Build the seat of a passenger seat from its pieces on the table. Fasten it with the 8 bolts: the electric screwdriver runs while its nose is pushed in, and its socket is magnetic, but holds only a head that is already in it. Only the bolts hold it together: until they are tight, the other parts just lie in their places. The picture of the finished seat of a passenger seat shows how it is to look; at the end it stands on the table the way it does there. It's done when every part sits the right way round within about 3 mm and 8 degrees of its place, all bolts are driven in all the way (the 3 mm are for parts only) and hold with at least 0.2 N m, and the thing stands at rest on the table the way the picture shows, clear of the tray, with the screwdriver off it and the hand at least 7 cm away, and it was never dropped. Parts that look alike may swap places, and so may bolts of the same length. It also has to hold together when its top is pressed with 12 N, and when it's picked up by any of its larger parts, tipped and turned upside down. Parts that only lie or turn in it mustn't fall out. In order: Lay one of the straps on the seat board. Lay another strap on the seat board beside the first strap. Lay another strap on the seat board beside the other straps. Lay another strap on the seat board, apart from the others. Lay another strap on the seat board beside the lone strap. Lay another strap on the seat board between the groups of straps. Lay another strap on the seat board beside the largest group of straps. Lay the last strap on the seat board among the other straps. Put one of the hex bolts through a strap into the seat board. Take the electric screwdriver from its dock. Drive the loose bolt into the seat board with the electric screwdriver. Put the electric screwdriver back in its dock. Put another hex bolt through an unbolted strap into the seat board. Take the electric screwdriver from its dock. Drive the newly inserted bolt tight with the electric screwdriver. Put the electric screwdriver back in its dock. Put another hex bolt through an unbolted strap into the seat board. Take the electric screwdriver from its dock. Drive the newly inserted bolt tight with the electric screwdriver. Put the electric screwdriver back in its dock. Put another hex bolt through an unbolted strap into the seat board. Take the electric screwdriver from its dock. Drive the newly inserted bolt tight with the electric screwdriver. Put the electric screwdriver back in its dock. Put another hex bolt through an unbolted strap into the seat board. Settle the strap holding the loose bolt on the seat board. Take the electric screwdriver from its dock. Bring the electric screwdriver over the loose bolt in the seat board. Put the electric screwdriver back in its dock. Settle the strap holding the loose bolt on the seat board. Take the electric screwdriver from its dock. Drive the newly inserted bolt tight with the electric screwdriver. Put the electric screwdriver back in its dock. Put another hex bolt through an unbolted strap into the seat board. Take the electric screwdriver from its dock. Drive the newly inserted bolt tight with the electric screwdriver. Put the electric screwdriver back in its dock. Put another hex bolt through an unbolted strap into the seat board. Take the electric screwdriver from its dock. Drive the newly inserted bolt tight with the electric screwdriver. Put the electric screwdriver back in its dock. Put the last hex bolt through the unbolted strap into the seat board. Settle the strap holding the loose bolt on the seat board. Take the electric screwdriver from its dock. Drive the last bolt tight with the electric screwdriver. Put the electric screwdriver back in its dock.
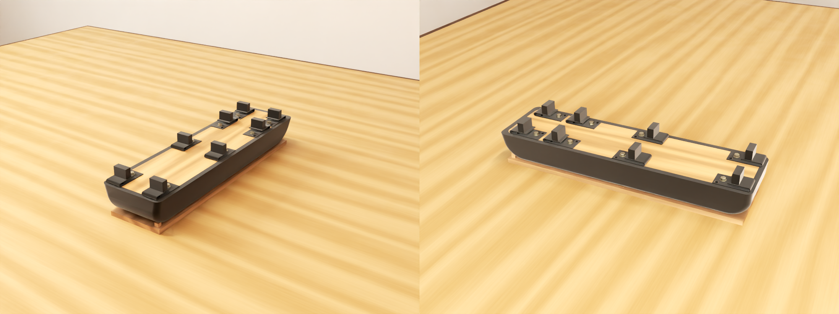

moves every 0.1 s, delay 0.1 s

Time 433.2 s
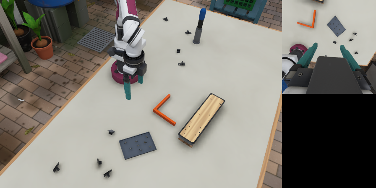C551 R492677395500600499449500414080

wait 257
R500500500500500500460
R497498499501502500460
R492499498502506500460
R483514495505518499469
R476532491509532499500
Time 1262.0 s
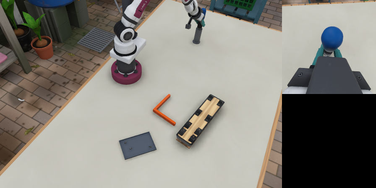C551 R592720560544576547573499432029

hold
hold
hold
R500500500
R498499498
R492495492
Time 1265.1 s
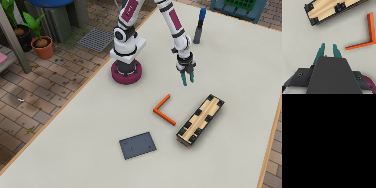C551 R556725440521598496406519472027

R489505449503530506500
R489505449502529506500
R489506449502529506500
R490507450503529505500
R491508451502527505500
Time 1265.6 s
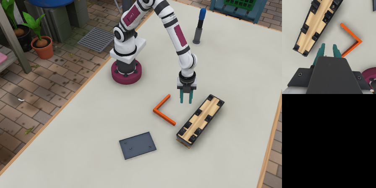C551 R550729414508600497404509527027

R491509453502525505500
R491509455502523504500
R491508459501518503500
R493508468500511502500
R496507478499505501500
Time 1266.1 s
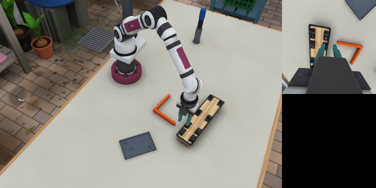C551 R545733390500600501423499564027

R497505487
R499503493
hold
R500500499
hold
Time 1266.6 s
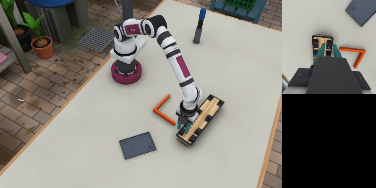C551 R544735386500600500424500565027

hold
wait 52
R500502500
R499504499
R500506499
R500508500
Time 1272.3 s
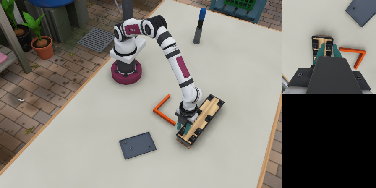C551 R544737385500600500424500565027

R500507500
R500504500
hold
hold
R500500500500500500495
hold
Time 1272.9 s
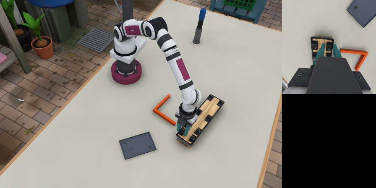C551 R544738386500600500424500565027

hold
R500500499500500500495
hold
R500500499500500500495
hold
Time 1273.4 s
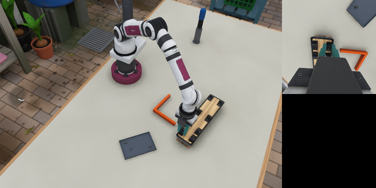C551 R544738386499600500424499565017

hold
hold
hold
hold
hold
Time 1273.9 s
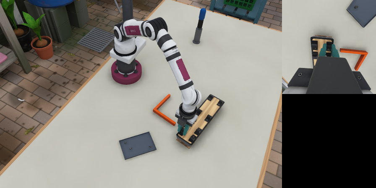C551 R544738386499600501424499565017

hold
hold
hold
hold
hold
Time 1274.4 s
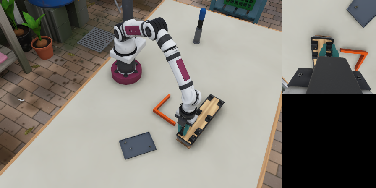C551 R544738386499600501424499565017

R500499500
R500497500
R500497500
hold
hold
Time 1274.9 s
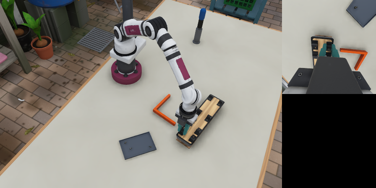C551 R544738386500600500424499565017

hold
hold
hold
hold
hold
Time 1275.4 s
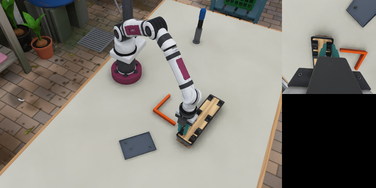C551 R544738386500600500424499565017

hold
hold
R500501500
R500502501
R500502501
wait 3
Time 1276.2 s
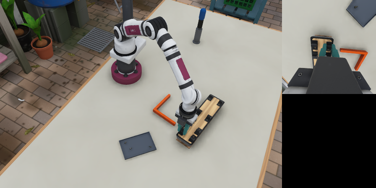C551 R544738386499600500424499565017

hold
R500501500500500500514
R500501500500500500510
hold
hold
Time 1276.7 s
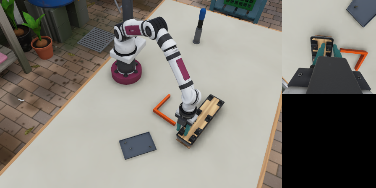C551 R544738386499600500424499565027

R500499500
R500496500
R499492500
R500491500
R500492500
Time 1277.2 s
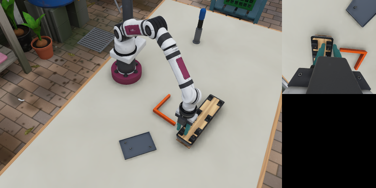C551 R543736386500600500424500565027

R500495500
hold
hold
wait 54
R500498501500500500528
R501495505
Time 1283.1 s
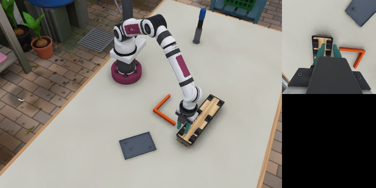C551 R543734386500600500424499565030

R503490512500498500500
R506486528499492499500
R508484541498485498500
R508486545497479497500
R508489546497475496500
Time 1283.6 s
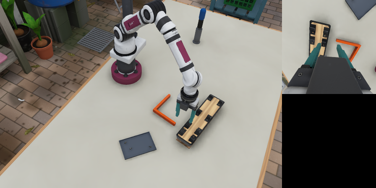C551 R547727404504600495410506543055

R508491548497473495500
R509491548497471495500
R510490549497470495500
R510490549497470495500
R510491550497470495500
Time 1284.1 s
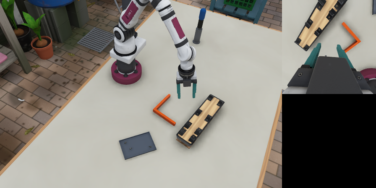C551 R552722428516598492401515495055

R511493550497469495500
R511494550497469494500
R510494550496469494500
R510493550496469494500
R511493550497469493500
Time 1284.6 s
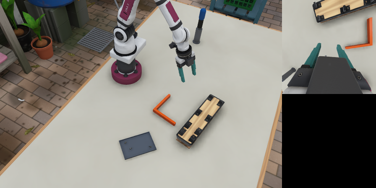C551 R559718457531595496426521436055

R511494549497469493500
R510494549497469493500
R510494551497469492500
R512496553497470492500
R513496553497471492500
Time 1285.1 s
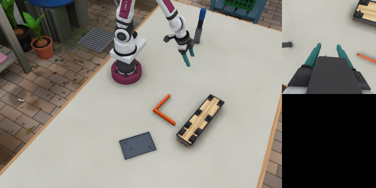C551 R565716484542590509475521405055

R512495553498471491500
R510495553498471491500
R509496552498471491500
R510496550498472491500
R512496549498474490500
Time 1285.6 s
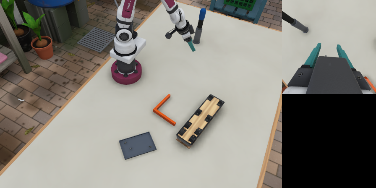C551 R571714512547585526528514405055

R515497549499475490500
R517497548499475491500
R515498548499477491500
R513499548500479491500
R514499548500482492500
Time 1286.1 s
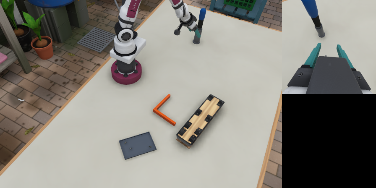C551 R579714535546579541563504423055

R516500547501486494500
R518505543501492496500
R520509538
R519510529
R517508520
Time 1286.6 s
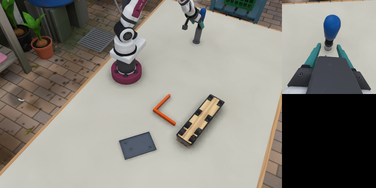C551 R588718556544577546573499432055

R513505512
R508503507
hold
R502500501500500500460
R501499500500500500460
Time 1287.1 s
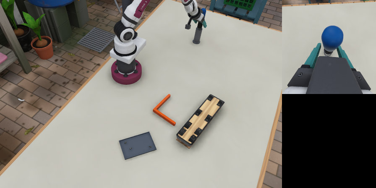C551 R592720560544576547573500432055

R501499500500500500460
hold
R500500500
hold
hold
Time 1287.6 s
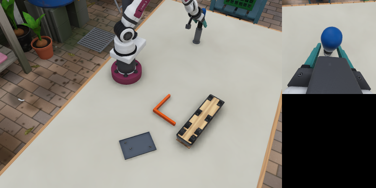C551 R592720560544576547573500432039

R500500500500500500460
R500500500500500500468
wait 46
R500499500
R500492501
R500482501
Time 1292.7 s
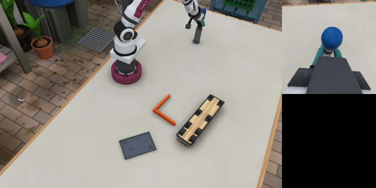C551 R592719560544577547573500432029

R500474500
R500468500
R501463500
R502461498
R500463490
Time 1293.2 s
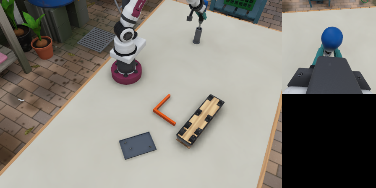C551 R592703560544577547573500432029

R497469479500502500500
R494480466500506501500
R492491456499510502500
R492497453497515503500
R493499454496519503500
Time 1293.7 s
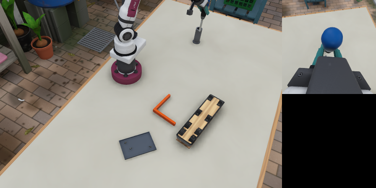C551 R589692541549578539562500421029

R493499453496522503500
R494498450496524504500
R494499450496525504500
R494500449496526503500
R494499448496526503500
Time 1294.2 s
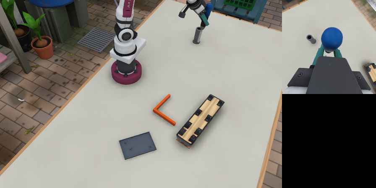C551 R585691517554583513527498404029

R493498447497526503500
R492499448496527502500
R492500449496527502500
R492500449496527502500
R491500449496527502500
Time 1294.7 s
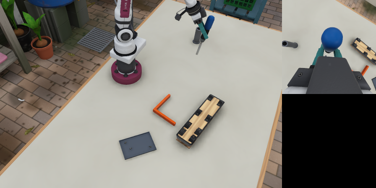C551 R580691489550585483479493403029

R490501450496526502500
R489502449496526502500
R489502449496527501500
R488502448495527501500
R486502449495526501500
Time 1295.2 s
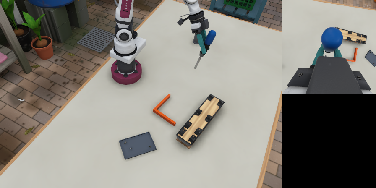C551 R575692461532585457435487425029

R485501450495526501500
R486502451494526501500
R487502451494526501500
R487502450494526501500
R488503450494526501500
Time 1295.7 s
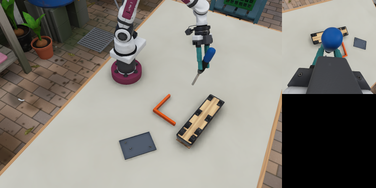C551 R566693431502580440406480471029

R488503451493526501500
R487504451493525502500
R487505451493524502500
R487507452493523501500
R488509454493522501500
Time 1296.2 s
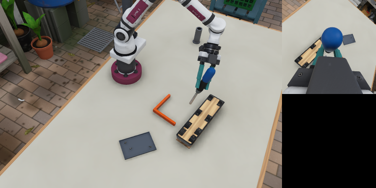C551 R560695406473573437404477515029

R489510458494519502500
R491511467495514502500
R493511478496510501500
R495509488498506500500
R498507496499502500500
